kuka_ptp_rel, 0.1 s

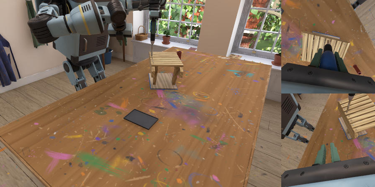R joints 97 43 -70 96 -61 88 115, 446 -130 317, -31 54 -78, 87 50 0, 15. L joints 113 34 -81 103 97 -101 -74, 458 141 338, 0 -1 -100, -59 81 -1, 36. Torso joints 472. Base. Camera 1076 -859 563, -50 71 -50, 81 58 2

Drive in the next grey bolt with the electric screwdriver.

L: PTP_REL {A1 -0.12, A2 0.04, A3 -0.05, A4 0.07, A5 -0.12, A6 0.10, A7 0.01}
L: GRIP(0.1)
